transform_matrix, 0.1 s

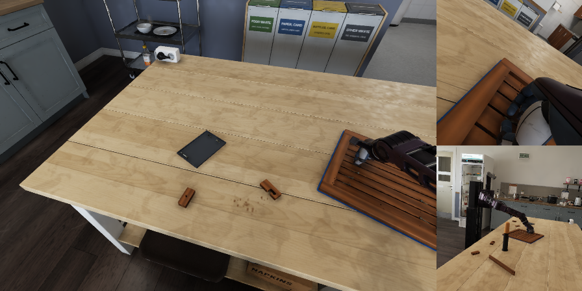R 671 -287 768, 6 12 -99, 95 -32 2, 2, tips 14 28 91, 15 50 92, 5 36 62, -8 34 55, -18 33 50. Base. Head 16 47. Camera 128 20 1301, 65 19 -73, 28 -96 0
matrix: 0.319 0.946 0.062 0.671 0.938 -0.325 0.121 -0.287 0.135 0.020 -0.991 0.768; gripper: 0.002; thumb: 0.014 0.028 0.091; index: 0.015 0.050 0.092; middle: 0.005 0.036 0.062; ring: -0.008 0.034 0.055; little: -0.018 0.033 0.050
base: 0.000 0.000 0.000
head: 0.286 0.820

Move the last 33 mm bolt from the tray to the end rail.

matrix: 0.320 0.945 0.062 0.673 0.938 -0.325 0.121 -0.288 0.135 0.020 -0.991 0.780; gripper: 0.004; thumb: 0.014 0.027 0.091; index: 0.015 0.051 0.092
